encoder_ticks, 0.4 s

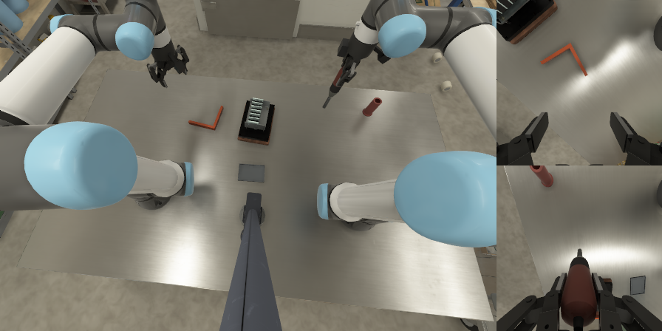R joints 2 -10 107 97 89 -80, 469 -266 296, 0 3 -100, -99 13 0, 37. L joints -8 -15 117 102 90 43, 447 338 252, -1 1 -100, -77 64 1, 85. Camera -104 6 838, 36 4 -93, 10 -100 0
2071,1930,3266,3152,3058,1134,37,1962,1877,3379,3206,3077,2537,85

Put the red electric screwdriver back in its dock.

1939,1942,3253,3148,3063,1011,27,1962,1877,3378,3205,3078,2537,85
